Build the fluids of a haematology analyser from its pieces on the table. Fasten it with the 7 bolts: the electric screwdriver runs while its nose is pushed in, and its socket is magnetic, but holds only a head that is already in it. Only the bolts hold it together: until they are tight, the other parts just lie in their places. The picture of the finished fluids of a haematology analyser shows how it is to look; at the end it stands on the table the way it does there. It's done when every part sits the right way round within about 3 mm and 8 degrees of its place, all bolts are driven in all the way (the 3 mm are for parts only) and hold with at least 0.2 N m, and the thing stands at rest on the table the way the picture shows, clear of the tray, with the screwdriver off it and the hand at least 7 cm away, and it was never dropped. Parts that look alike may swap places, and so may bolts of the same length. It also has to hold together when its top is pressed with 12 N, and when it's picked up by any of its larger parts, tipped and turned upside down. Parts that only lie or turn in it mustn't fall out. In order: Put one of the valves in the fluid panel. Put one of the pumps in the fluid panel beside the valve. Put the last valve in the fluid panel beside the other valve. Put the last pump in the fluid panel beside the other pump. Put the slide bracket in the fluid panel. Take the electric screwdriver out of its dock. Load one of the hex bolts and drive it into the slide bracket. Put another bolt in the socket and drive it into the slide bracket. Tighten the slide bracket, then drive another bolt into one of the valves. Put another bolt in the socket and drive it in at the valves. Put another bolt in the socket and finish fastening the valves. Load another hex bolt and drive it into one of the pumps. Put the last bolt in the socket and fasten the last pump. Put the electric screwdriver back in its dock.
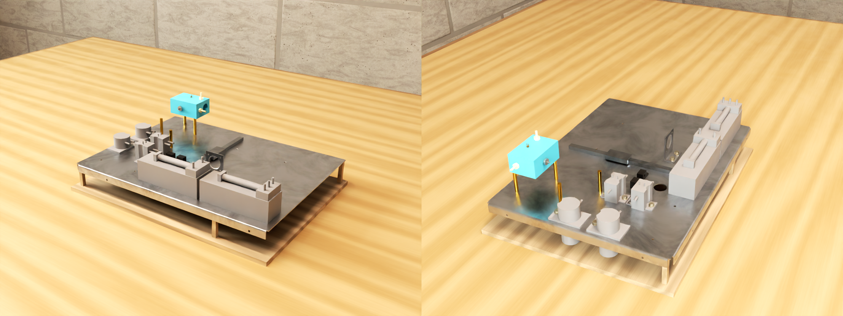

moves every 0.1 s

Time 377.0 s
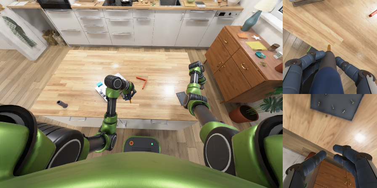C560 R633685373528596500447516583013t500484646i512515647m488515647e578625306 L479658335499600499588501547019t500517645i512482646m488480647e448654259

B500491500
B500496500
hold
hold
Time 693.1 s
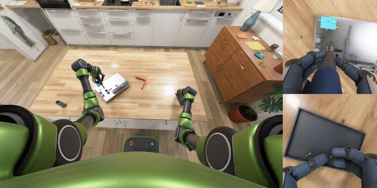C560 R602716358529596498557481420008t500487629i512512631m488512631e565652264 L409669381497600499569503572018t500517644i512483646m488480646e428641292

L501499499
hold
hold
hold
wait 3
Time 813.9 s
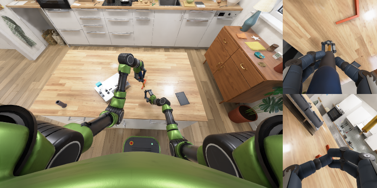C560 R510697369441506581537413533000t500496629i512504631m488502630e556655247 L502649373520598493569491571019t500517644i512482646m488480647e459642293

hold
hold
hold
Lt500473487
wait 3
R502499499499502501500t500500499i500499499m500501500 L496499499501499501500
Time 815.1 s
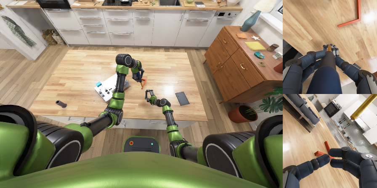C560 R514697369449506586544416533001t500490629i512508630m488508630e556655244 L496650372519598494567492573019t500517644i512482646m488480647e457643291

R529501497489524513500t500497500 L462502497500494503500
R534501497488528516500 L457503497499493503500
R538501496487531517500 L452503497500493503500
R540501496486532518500 L449503497500492503500
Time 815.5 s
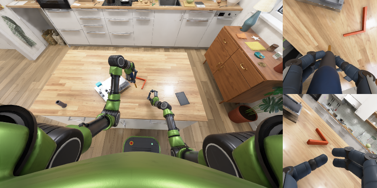C560 R526698369476513596567430526008t500487629i512512630m488512631e557655237 L482651372516599495562494579019t500517644i512482646m488480647e452644289

R541500497485533518500 L449503496500492504500
R541500498485533518500 L450503496499492504500
R541499499486533518500 L450502496500492504500
R541500499486533517500 L450502496500492504500
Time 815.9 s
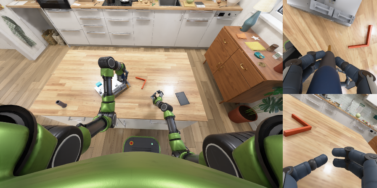C560 R541698369509529595586450507008t500487629i512512630m488512631e557655232 L465653371513599496554496584019t500517644i512482646m488480647e447646287

R541499500486532517500 L450502495500492504500
R542499500486532517500 L450502495500492504500
R542499500485533518500 L450502496500492504500
R543500499485533518500 L450502497500492504500
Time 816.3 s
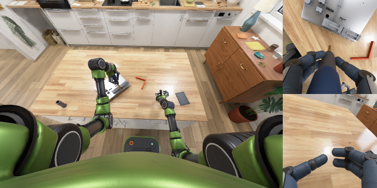C560 R556699368535549580592468480008t500487629i512512630m488512631e557655234 L447654370509600497546498589019t500517644i512482646m488480647e442647284

R543500500485534518500 L450503497500492504500
R544501500485534518500 L450504497500492503500
R544501500485534518500 L450504497500491503500
R544502499485533518500 L451505497500491504500
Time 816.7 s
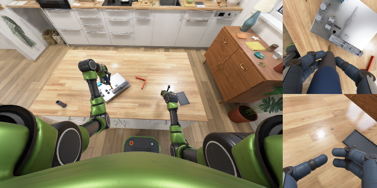C560 R571700368548570553584481449008t500487629i512512630m488512631e557655243 L429656369506600498537500593019t500517644i512482646m488480647e437647283

R543502499485533518500 L451505497499492504500
R543504500485533518500 L453507497499492504500
R543506501485533518500 L456508497500492504500
R540508501485532517500 L462511497500493504500
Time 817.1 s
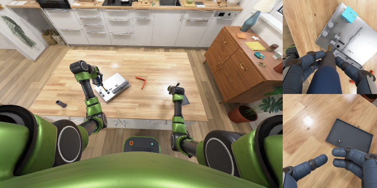C560 R586702368545587520562485423008t500487629i512512630m488512631e559654258 L413659369502600497527502596019t500517644i512482646m488480647e433646283

R536510500486529515500 L467512497500494503500
R529512500488525513500 L474513497500495502500
R523515500491521511500 L480513497500496502500
R516516499493515508500 L487513498500497502500
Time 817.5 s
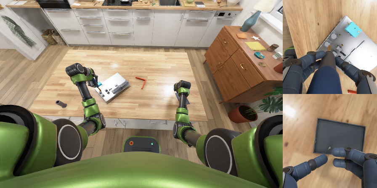C560 R596706367532595493538481409008t500487629i512512630m488512631e564650271 L403664368499600497521503598019t500517644i512482646m488480647e431647281

R509516499496509505500 L493513498
R503515499498505503500 L497513499501498501500
R501514499 L499513498
R500513499 L500510499
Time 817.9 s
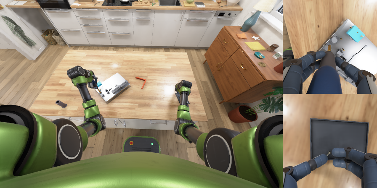C560 R598712367526596487530479407008t500487629i512512630m488512631e566648275 L401669368498600497518503598019t500517644i512482646m488480647e431648279

R501512499
R500509499
R500505499 L501499499
hold
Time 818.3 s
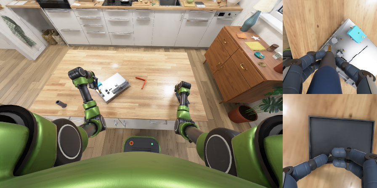C560 R598716367526596487530479407008t500487629i512512630m488512631e566648275 L401671368498600498518503598019t500517644i512482646m488480647e431648279

R500500499
hold
hold
hold
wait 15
